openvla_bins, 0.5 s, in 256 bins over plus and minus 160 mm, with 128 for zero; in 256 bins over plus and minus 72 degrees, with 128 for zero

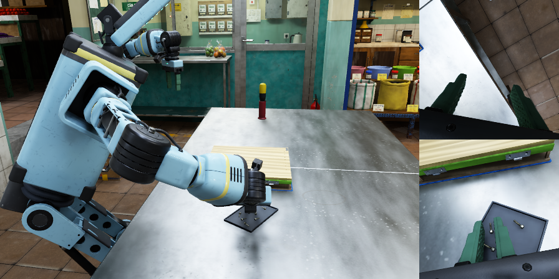R 121 190 1040, 8 35 93, 100 0 -9, 16. L -164 -241 1561, 2 94 34, -59 -26 77, 66. Base. Camera 563, -3 -94 -34

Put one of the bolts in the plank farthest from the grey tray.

129 135 131 128 127 128 33 128 128 128 128 128 128 154 128 128 128
